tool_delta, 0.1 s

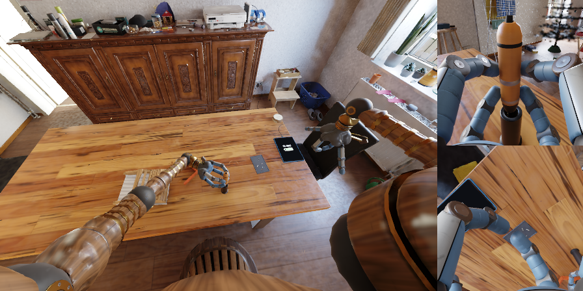R 552 673 491, 1 100 1, -97 1 -23, 9, tips 0 -15 163, 146 0 158, 0 14 163, -146 0 158. L 35 835 394, 85 0 -52, -37 -71 -60, 40, tips 0 30 177, 30 -1 177, 1 -29 177, -29 1 177. Base. Camera 990, 0 79 61, 100 0 0

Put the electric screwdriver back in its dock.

R500500500500500500501t500500500i500500500m500500500r500500500 L499499500500500500485t502487494i480513490m487518490r516487492 B500500500
